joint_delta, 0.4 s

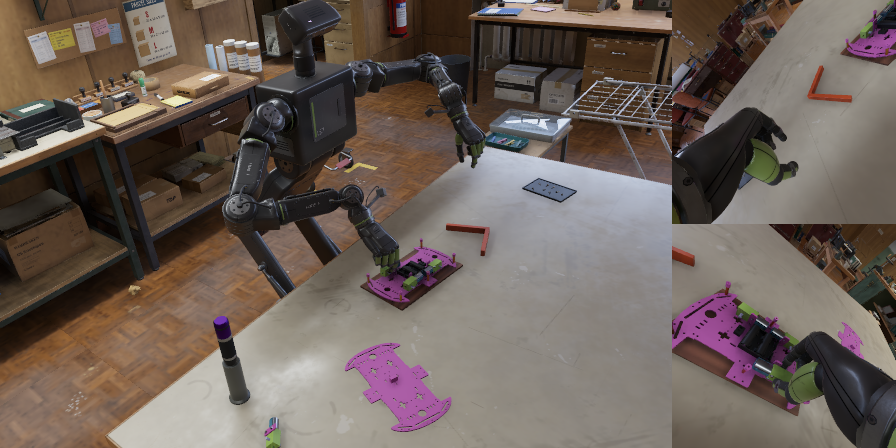R joints 42 55 -61 117 29 -73 69, 467 -231 806, 0 4 -100, 99 -14 -1, 6, tips 16 32 124, 16 61 125, 6 45 63, -10 43 56, -21 42 51. L joints 64 75 -70 124 62 -58 34, 441 267 911, 0 0 -100, -94 34 0, 22, tips 15 -21 124, 15 -73 126, 6 -43 74, -10 -40 66, -21 -39 60. Torso joints 391. Base. Camera 1262 -1291 1759, -58 63 -52, 77 63 -9

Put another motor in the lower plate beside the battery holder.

R508480495488491475500494t502510498i501490497m500500500r500500500l500500500 L500500500500500500500499t500500500i500500500m500500500r500500500l500500500 B500500500
